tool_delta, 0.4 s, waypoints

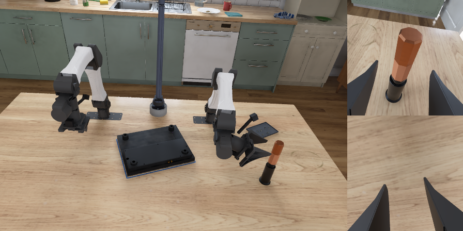R -377 724 875, 0 100 0, 100 0 -1, 50. L 394 656 726, 92 38 -9, -10 0 -99, 72. Camera 850, 3 58 81, 100 -5 0

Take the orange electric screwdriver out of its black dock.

R500500500500500500499 L505500511500500500500
